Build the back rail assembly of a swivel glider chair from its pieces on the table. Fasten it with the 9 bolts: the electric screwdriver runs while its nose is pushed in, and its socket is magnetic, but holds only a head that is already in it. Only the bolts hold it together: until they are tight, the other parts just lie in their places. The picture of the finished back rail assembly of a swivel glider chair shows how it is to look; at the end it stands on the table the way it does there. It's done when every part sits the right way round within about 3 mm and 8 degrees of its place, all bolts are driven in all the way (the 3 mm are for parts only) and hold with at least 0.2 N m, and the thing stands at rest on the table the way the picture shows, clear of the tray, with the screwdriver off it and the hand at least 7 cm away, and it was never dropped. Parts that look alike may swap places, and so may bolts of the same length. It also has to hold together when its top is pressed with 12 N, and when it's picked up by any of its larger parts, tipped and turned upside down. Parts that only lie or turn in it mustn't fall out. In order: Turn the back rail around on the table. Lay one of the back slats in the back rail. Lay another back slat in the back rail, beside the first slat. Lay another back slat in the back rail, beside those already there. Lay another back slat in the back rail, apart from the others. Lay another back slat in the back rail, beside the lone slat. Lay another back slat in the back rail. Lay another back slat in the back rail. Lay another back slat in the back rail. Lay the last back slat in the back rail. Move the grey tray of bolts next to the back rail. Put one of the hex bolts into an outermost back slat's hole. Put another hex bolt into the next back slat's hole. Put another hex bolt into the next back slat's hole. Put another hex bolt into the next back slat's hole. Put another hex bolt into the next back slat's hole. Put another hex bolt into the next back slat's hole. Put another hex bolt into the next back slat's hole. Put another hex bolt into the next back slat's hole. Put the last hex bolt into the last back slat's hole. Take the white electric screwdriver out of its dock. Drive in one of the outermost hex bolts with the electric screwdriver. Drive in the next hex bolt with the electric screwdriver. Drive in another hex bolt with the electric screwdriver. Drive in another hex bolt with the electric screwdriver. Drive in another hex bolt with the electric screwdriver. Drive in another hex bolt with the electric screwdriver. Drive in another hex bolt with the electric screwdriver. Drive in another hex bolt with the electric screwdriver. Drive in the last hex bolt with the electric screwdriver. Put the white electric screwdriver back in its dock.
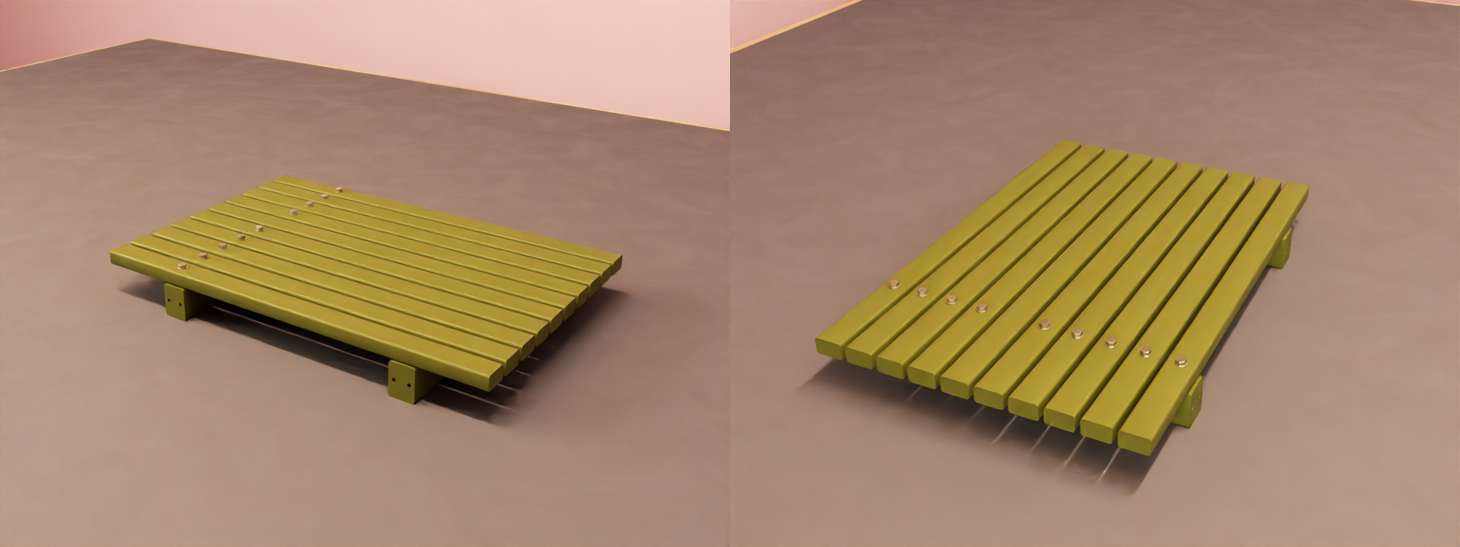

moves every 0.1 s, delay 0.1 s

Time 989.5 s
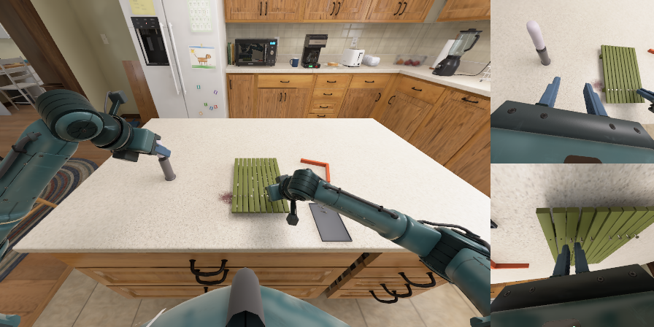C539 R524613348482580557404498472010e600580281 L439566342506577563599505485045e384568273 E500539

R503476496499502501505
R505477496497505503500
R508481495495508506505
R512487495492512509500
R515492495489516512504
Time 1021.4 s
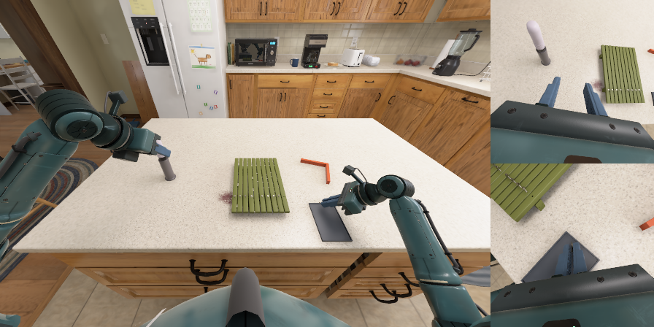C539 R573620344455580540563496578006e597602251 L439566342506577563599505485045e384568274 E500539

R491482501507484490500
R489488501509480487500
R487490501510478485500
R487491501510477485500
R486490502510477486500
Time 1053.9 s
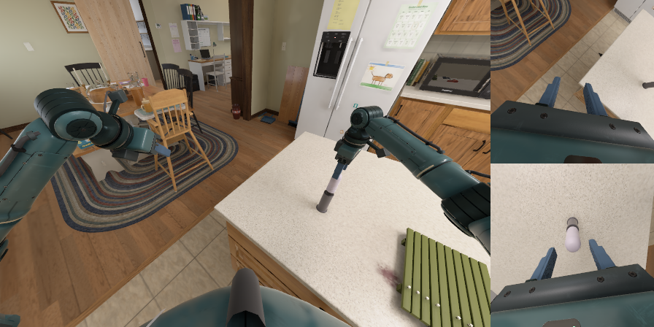C539 R586603361496600499428497431062e605558289 L439566342506577563599505485045e384568274 E500539

R500518499
R500521500
R500523500
R500524500
R500524499
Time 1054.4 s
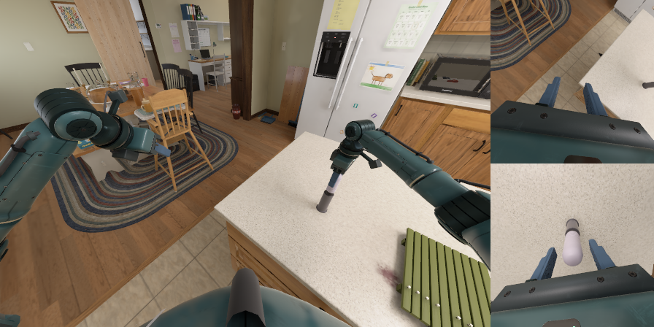C539 R586614360496600499427497431062e604562289 L439566342506577563599505485045e384568274 E500539

R500522500
R500517500500500500477
R500510500e500500500
R501505500
R501501500
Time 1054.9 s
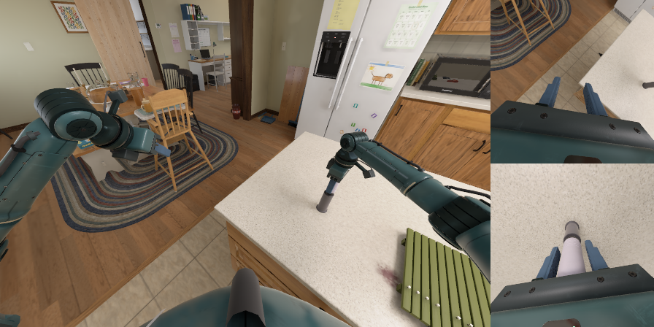C539 R586623360497600499428497431043e603566288 L439566342506577563599505485045e384568274 E500539

hold
R500500500500500500461
hold
hold
hold
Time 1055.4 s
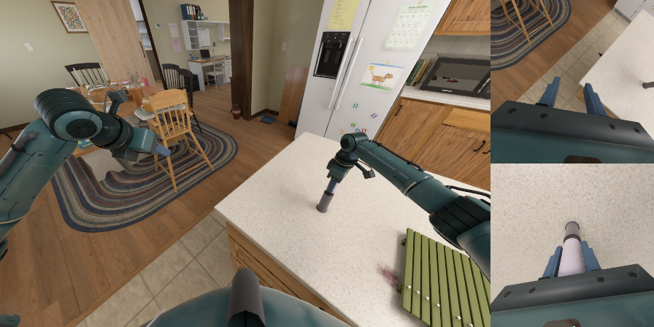C539 R586623360496600499428496431034e603565288 L439566342506577563599505485045e384568274 E500539

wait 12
R500499500
R500497500
R500494501
R500488500
R499481500
R499475500
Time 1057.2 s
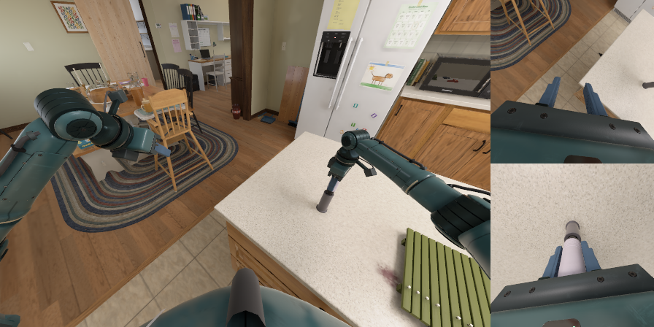C539 R586620360497600499427497431034e603565288 L439566342506577563599505485045e384568274 E500539

R499471500
R499468499
R499466499
R500465499
R500466499
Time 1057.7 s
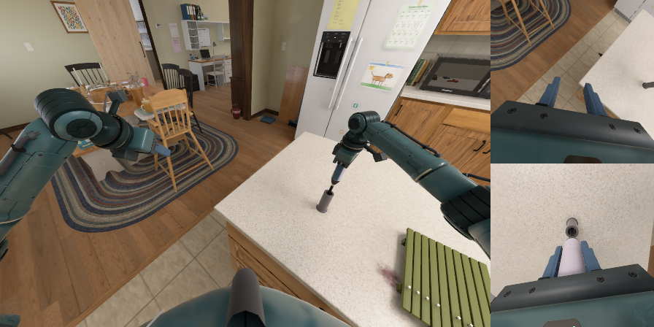C539 R586604360497600499427497431034e605559289 L439566342506577563599505485045e384568274 E500539

R500468500
R500472500
R500480500
R500487500
hold
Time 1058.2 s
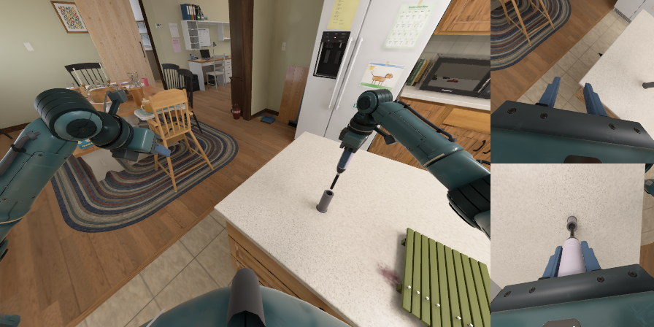C539 R586590360496600499428496431034e605553291 L439566342506577563599505485045e384568274 E500539

hold
hold
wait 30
B498498495
B493492483
B486484468
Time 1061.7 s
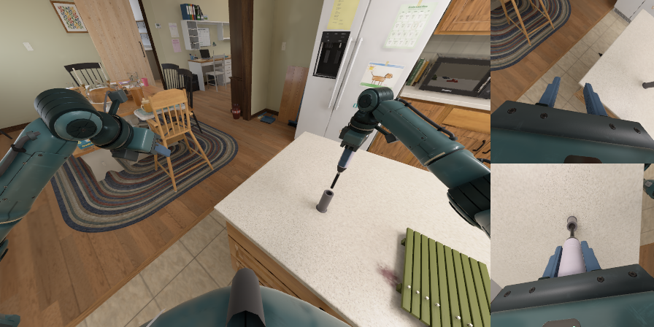C539 R586590360497600499428497431034e605553291 L439566342506577563599505485045e385568273 E500539

B479477453
B474473443
B471470437
B471470436
B473472439
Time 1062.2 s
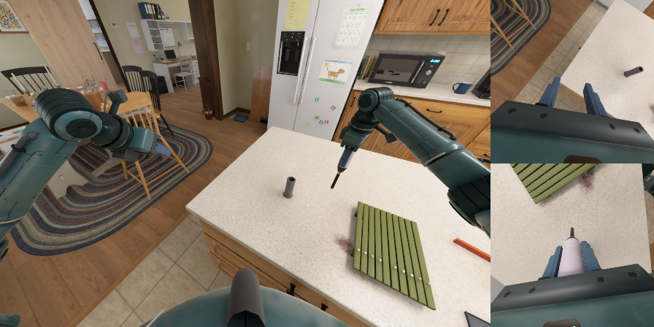C539 R586590360496600499427496431034e605553291 L439566342506577563599505485045e384568273 E500539

B477476448
B482482461
B489489476
B496495490
B500495492
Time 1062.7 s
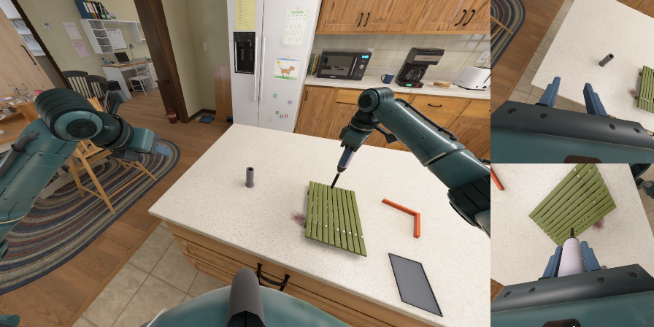C539 R586590360496600499428496431034e604553291 L439565342506577563599505485045e384568274 E500539

R499499501 B501490484
B499482473
B498475463
B497470456
B497467451
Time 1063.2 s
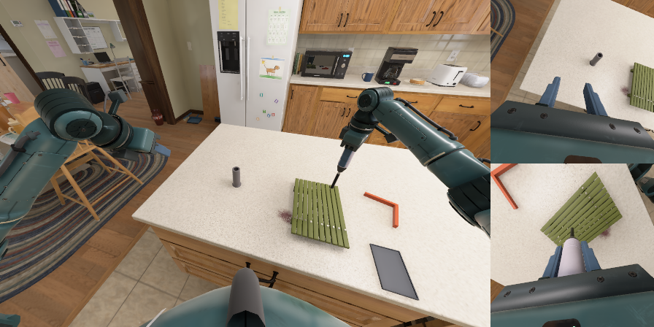C539 R586589360497600499427497431034e605553291 L439566342506577563599505485045e384568274 E500539

B497466449
B497467449
B497469452
B497472457
B498476464
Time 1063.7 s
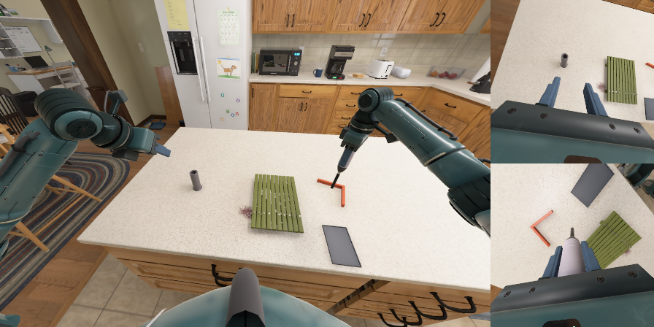C539 R586590360496600499428496431034e605553291 L439566342506577563599505485045e384568274 E500539

B499482473
R498498500500500499500 B500489483
R498498500
hold
hold
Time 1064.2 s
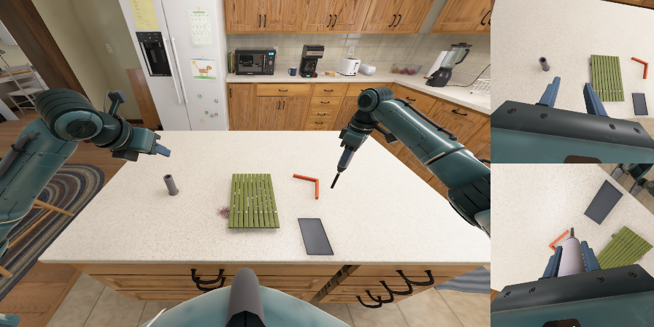C539 R586590360497600499427497431034e604553291 L439566342506577563599505485045e384568274 E500539

hold
hold
hold
hold
hold
hold
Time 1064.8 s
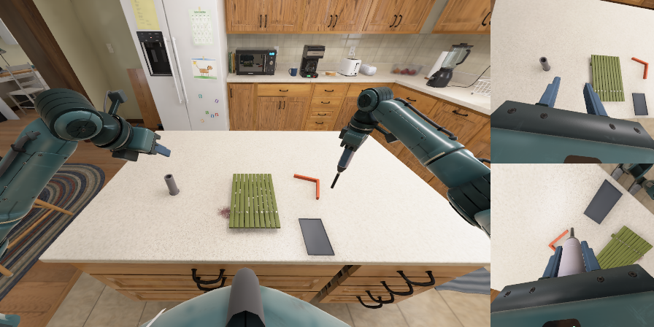C539 R586589360497600499427497431034e605553291 L439566342506577563599505485045e384568274 E500539

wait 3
R498499500 L501501500
R492499499 L504505499500499500500
R484499498 L509511498499498500485
R474499497500500501500 L516519498499496500500
R464499495e493499505 L523526498499494500472
R455500493499499501500e492494507 L529532497498493500500
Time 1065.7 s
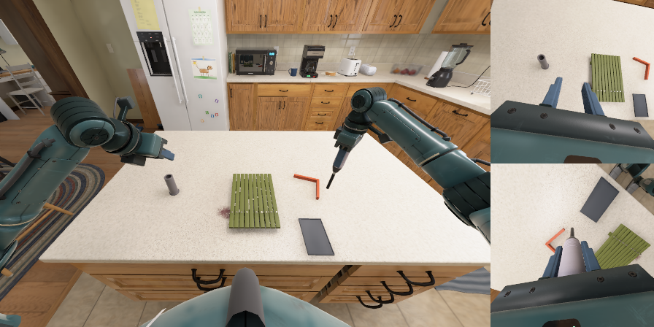C539 R579590359497600499427497431034e603554292 L443570342504578563599505488034e386570275 E500539

R449501493499499502500 L533534496498492499475
R447501493e484500512 L534536496498492499500
R446500493e482495513 L534536496499492500500
R448500494499499501500 L534537496499493500500
R447500495499499502500 L535536496500494500500
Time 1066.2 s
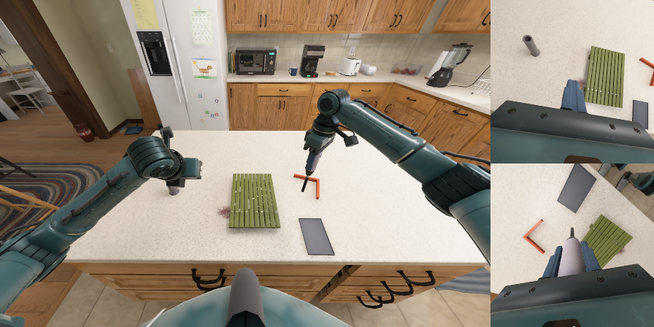C539 R553590356495600498428495431034e596552297 L460588340495580560600504502000e400581281 E500539

R448501495 L534536497501495500500
R448499496 L534535498504497500500
R448500495501500500500e468498512 L535535498506500500500
R448500494501500499500 L536535499508502500500e522519492
R448500493 L536536499509503500500
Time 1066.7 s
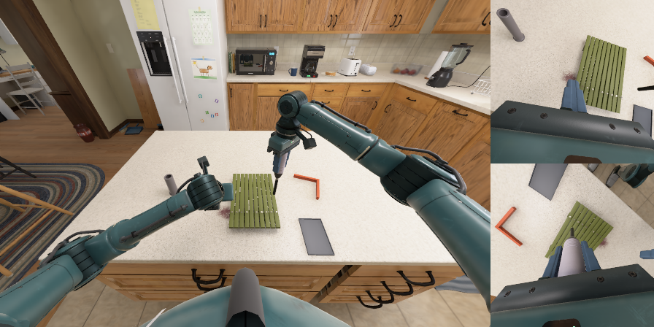C539 R525591353494600497429493430034e580553304 L479608339491577564599504509000e414591281 E500539

R447500493501500499500 L536537499510503500500
R448499494 L535536499510503500500
R449499494501500499500 L535535498509503501500
R455502495 L531530498508503501500
R462507496 L526524498507502500500
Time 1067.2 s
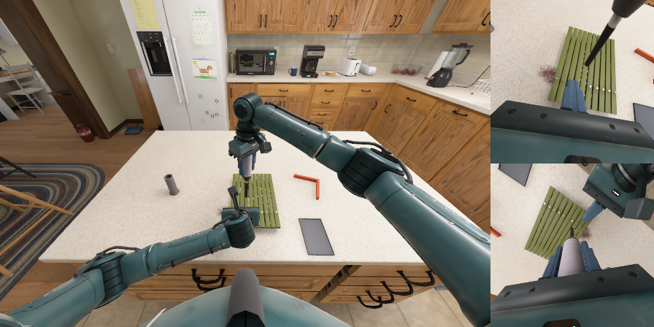C539 R497591350496600498428496430034e558551308 L498628339493565576600504506000e427599277 E500539

R473513497 L518517498505502500500
R483518497500500500500 L512510499503501500500
R493520499 L505505500
R498519500
R500514500e502504499
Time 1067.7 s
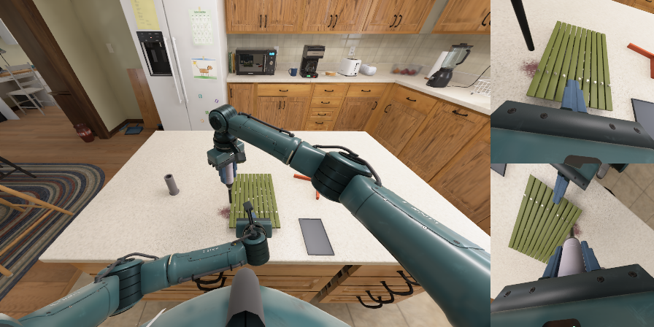C539 R484599348496600498428496430034e546554307 L507636338495558581600504504000e434602275 E500539

R500508500
L500499500
hold
hold
hold
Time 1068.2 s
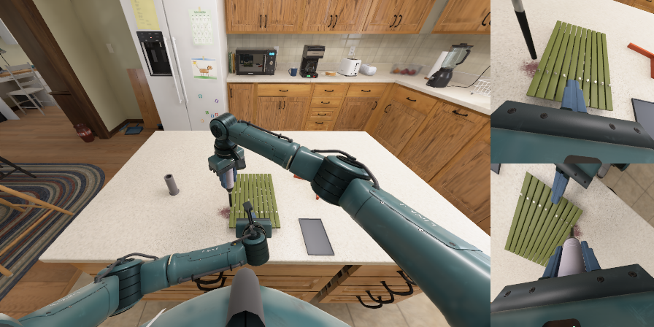C539 R484604348496600498428496430034e547555306 L507636338495558581600504504000e434602275 E500539

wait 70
R500502499 L500502501
R501506499 L499504503
R501511500501501499500 L499508507
R500515500 L499511510
R499514499 L500513512
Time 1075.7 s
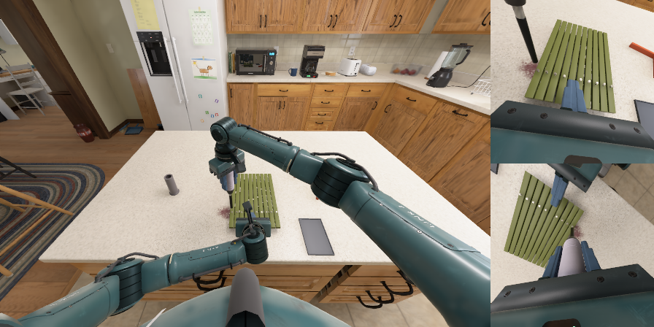C539 R484607348497600499428497431034e547557306 L506639340495558581600504504000e434602275 E500539

R500510499 L501512512
R501505499 L501511509
L500509505500501500500
L500507502
L500505500
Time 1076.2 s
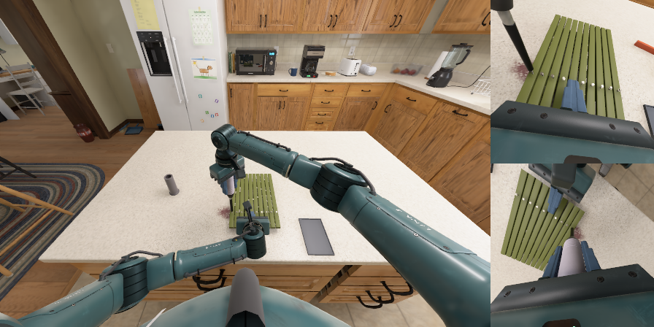C539 R484611348497600499428497431034e547559305 L506645345495558581600504503000e436602276 E500539

L500503499
hold
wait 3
L500500500
L500502500
L500504500
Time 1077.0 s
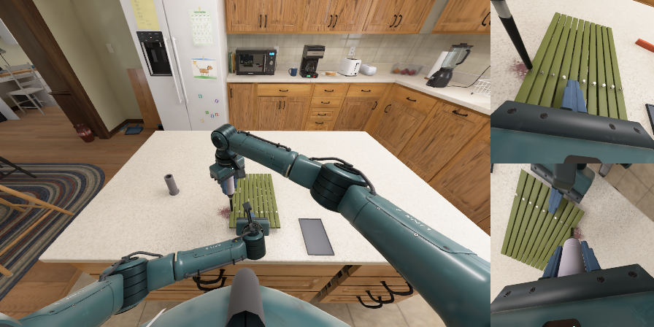C539 R484611348497600499428497431034e547559306 L506646345495558581600504503000e436602276 E500539

L500505500
L500506500
hold
hold
hold
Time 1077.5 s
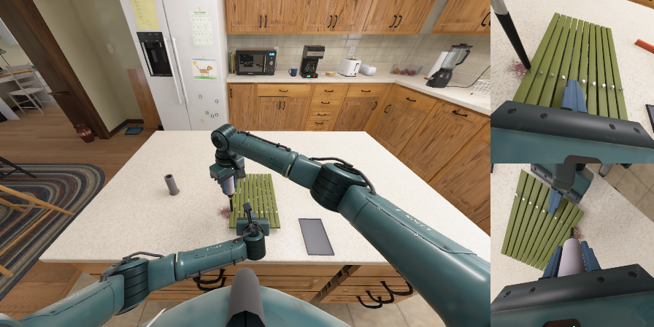C539 R484611348497600499428497431034e547559306 L507646345495557582600504503000e436602276 E500539

hold
hold
hold
hold
hold
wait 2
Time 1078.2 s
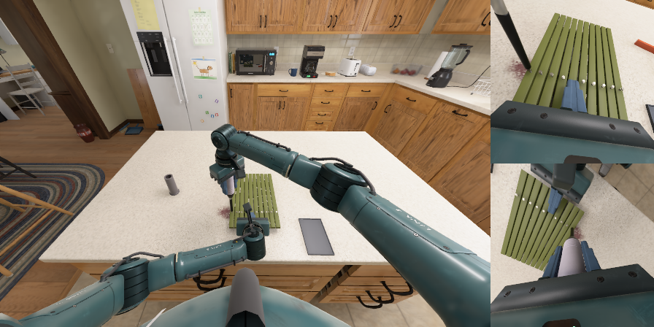C539 R484611348497600499428497431034e547559306 L507646345495557582600504503000e436602276 E500539

hold
hold
hold
hold
hold
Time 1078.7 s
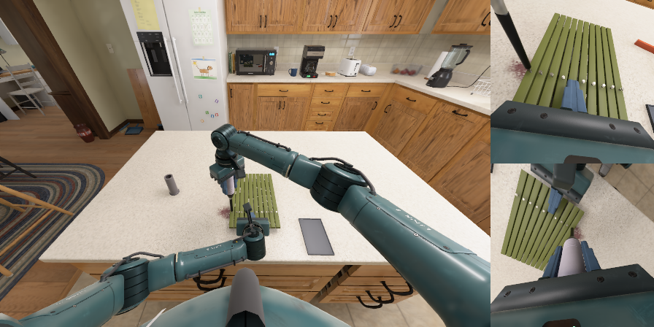C539 R484611348497600499428497431034e547559306 L507646345495557582600504503000e436602276 E500539

hold
hold
hold
hold
hold
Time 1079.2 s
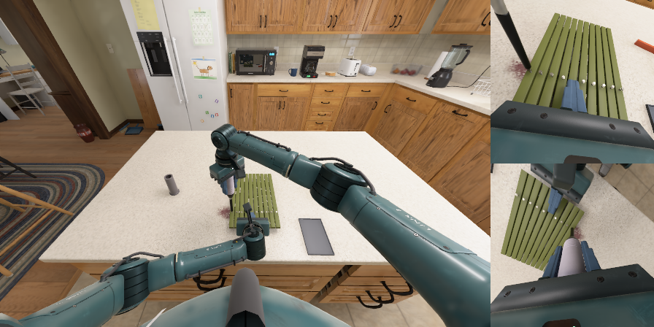C539 R484611348497600499428497431034e547559306 L507646345496557582600504503000e436602276 E500539

hold
hold
hold
hold
hold
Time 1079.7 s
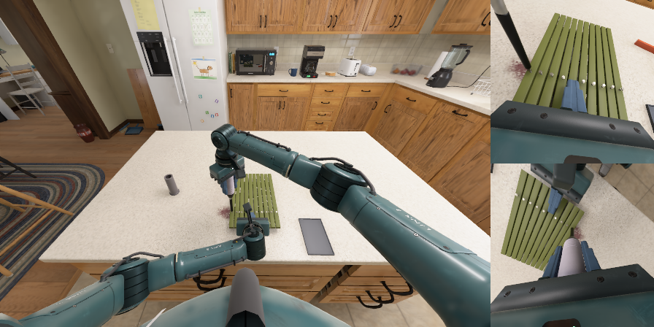C539 R484611348497600499428497431034e547559306 L507646345496557582600504503000e436602276 E500539

R500500501
R500502502499500501500
R500503502
R500503501
R500502500
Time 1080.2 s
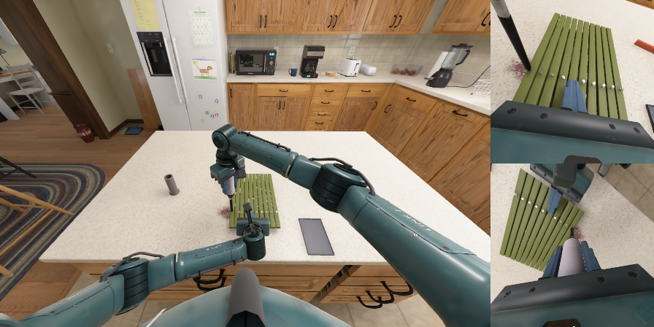C539 R484612349496600498428496431034e547559306 L507646345496557582600504503000e436602276 E500539

R500502500
R500502501500506500500
R500502501500514500500
R500501500500518500500
R500501500500519500500
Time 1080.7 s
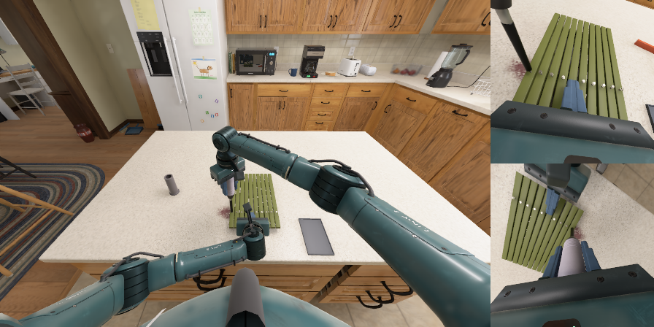C539 R484613349496600499421496438034e546560305 L507646345496557582600504503000e436602276 E500539

R500501500500519500500
R500501500500519500500
R500501500500519500500
R499502501499520500500
R499502501499520500500
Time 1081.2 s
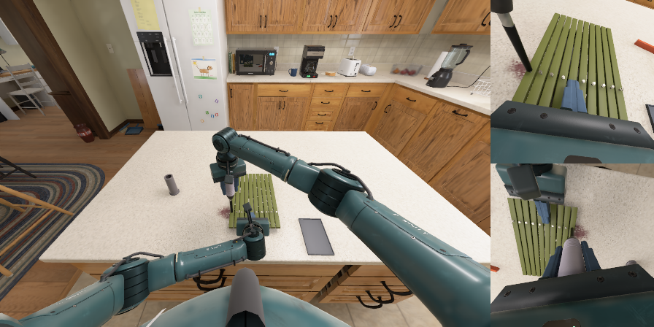C539 R484614349496600501405496470034e546562305 L507646345496557582600504503000e436602276 E500539

R499501500500519500500
R500501500500513501500
hold
hold
R499501500500500500500
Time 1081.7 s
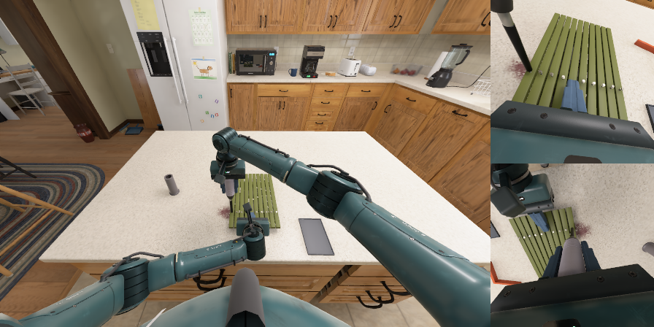C539 R484614350496600502400496496034e545563304 L507646345496557582600504503000e436602276 E500539

hold
Re490520490
R500502501500498500500
R501503500500491500500
R500504500499484500500 L499505499
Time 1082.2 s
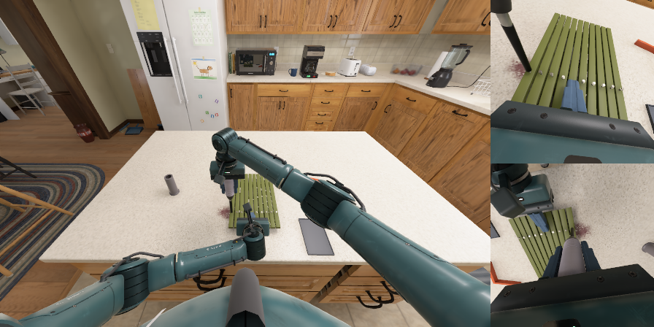C539 R483614350497600502400497495034e543568302 L507647345496557582600504503000e436602276 E500539

R500504500499481501500 L499506499
R500504500499480500500
R500504500500480500500
R500504500499480500500
R501504500499480501500
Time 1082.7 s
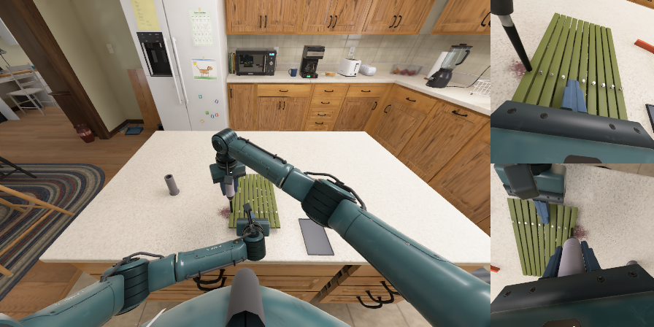C539 R483615349497600501408497460034e543567303 L507647345496557582600504503000e436602276 E500539

R501505500499480501500
R500505500499480500500
R500504500499482500500
R500504500499489500500
R501505500
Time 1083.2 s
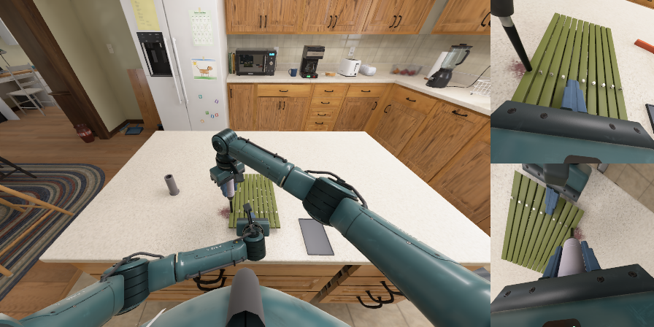C539 R484615349497600500426497433034e544566303 L507647345496557582600504503000e436602276 E500539

hold
hold
hold
R501505500
hold
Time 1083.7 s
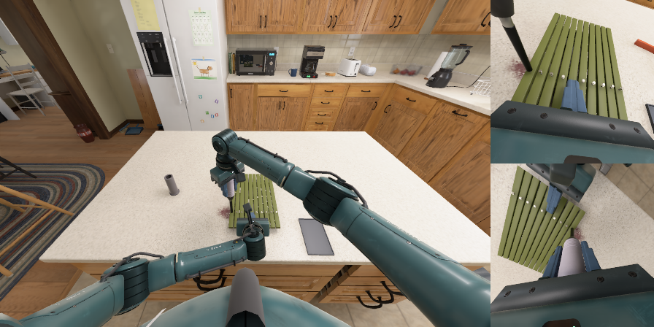C539 R484615349497600499428497431034e544566303 L507647345496557582600504503000e436602276 E500539

hold
R500505500
hold
R500505500
R501505500
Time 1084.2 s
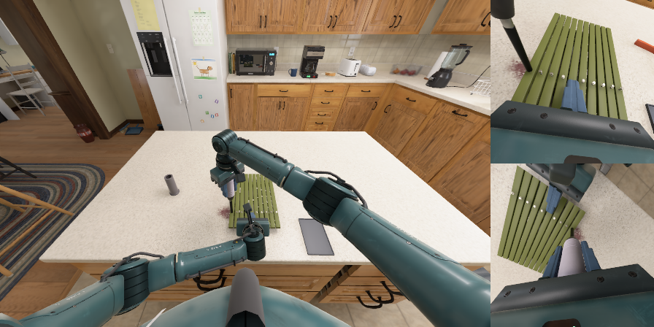C539 R484615349497600499428497431034e544567303 L507647345496557582600504503000e436602276 E500539

hold
R501505500
hold
R501506500
hold
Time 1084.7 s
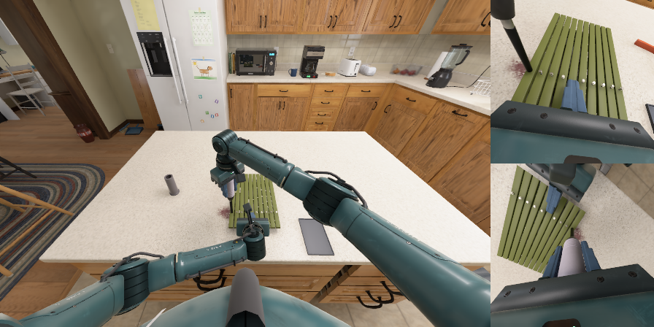C539 R484616349497600499428497431034e544567303 L507647345496557582600504503000e436602276 E500539

hold
hold
hold
hold
hold
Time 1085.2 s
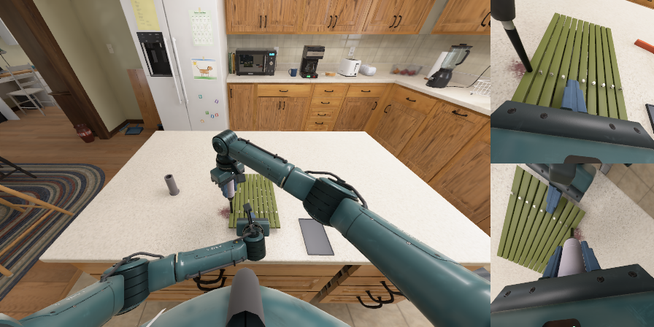C539 R484616349497600499428497431034e544567303 L507647345496557582600504503000e436602276 E500539

hold
R500506500
hold
R501505500
hold
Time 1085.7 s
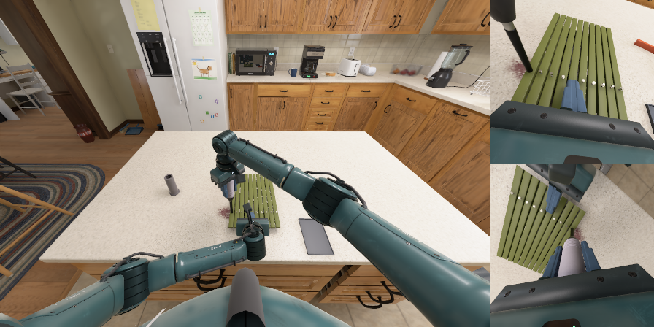C539 R484616349497600499428497431034e544567303 L507647345496557582600504503000e436602276 E500539

hold
hold
R500506500
hold
hold
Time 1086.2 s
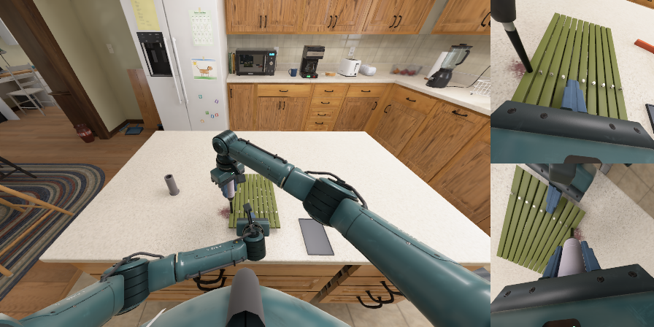C539 R484616349497600499428497431034e544567303 L507647345496557582600504503000e436602276 E500539

hold
hold
R501505500
hold
hold
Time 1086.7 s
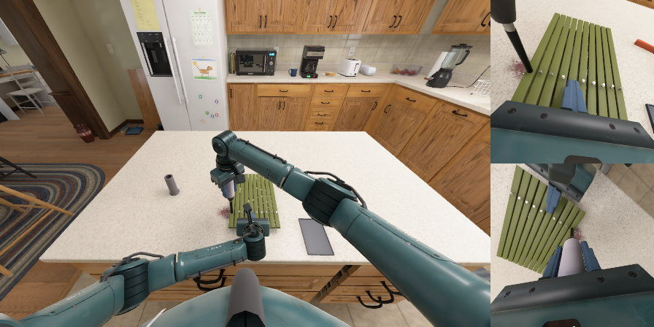C539 R484616349497600499428497431034e544567303 L507647345496557582600504503000e436602276 E500539

hold
R501506500
hold
hold
hold
